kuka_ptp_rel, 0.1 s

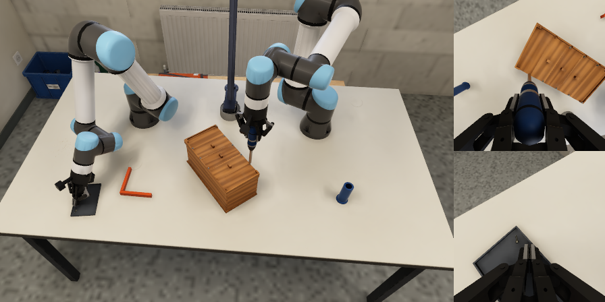R joints -31 23 137 191 92 3, 564 -577 30, 43 -29 -85, -57 -82 -1, 2. L joints 25 -5 98 94 90 3, 416 107 326, 1 -1 -100, -38 -93 0, 34. Camera 1195 72 1197, -62 -5 -78, -8 100 0

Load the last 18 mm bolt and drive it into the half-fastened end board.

R: GRIP(0.0)
L: PTP_REL {A1 0.02, A2 -0.01, A3 0.10, A4 0.09, A5 0.00, A6 0.02}
L: GRIP(24.0)
